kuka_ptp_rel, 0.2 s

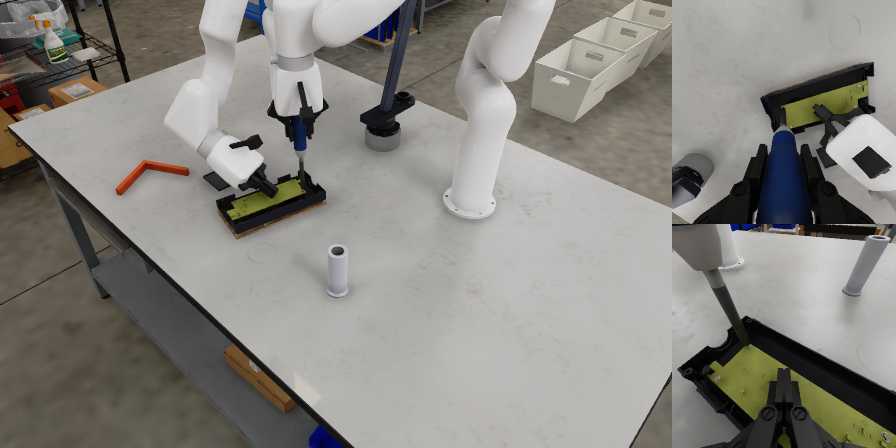R joints 44 28 -25 127 81 72 -151, 408 -13 55, -30 80 -52, 94 35 0, 0. L joints 38 -10 8 132 1 59 105, 337 32 205, 0 1 -100, 86 -52 0, 34. Camera 1011 800 818, -54 -52 -66, -70 72 0

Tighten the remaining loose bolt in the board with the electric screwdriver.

L: PTP_REL {A1 -0.03, A2 -0.19, A3 0.00, A4 -0.42, A5 0.02, A6 0.61, A7 -0.04}
L: GRIP(0.0)
